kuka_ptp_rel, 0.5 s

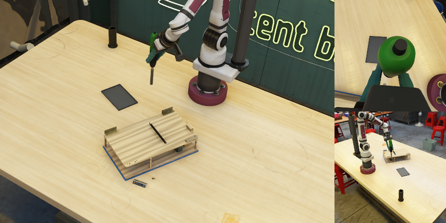R joints 10 -6 133 -56 72 104, 204 -164 237, -14 -50 -86, -92 39 -8, 30. Camera 1498 624 1301, -66 -36 -66, -52 85 5

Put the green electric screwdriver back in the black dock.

PTP_REL {A1 25.05, A2 3.76, A3 -6.25, A4 0.43, A5 -1.19, A6 -10.87}
GRIP(0.0)
